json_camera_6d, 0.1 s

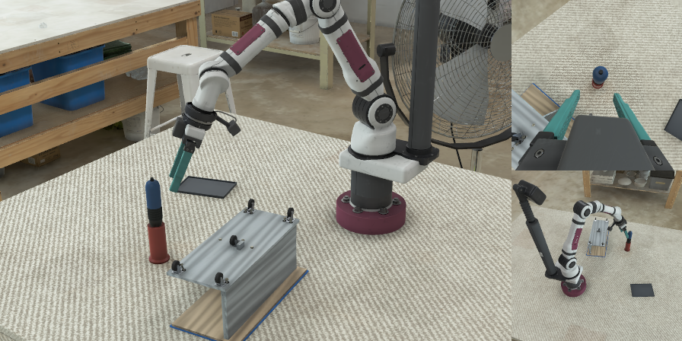R -177 19 1658, -37 87 33, -11 -39 92, 64. Camera 887, -3 -91 -41
{"arm": {"position": [-0.177, 0.019, 1.658], "rotation": [-0.923, -0.303, -0.236, -0.107, -0.387, 0.916], "gripper": 0.064}}

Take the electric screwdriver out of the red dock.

{"arm": {"position": [-0.184, 0.018, 1.662], "rotation": [-0.909, -0.308, -0.283, -0.146, -0.401, 0.904], "gripper": 0.064}}
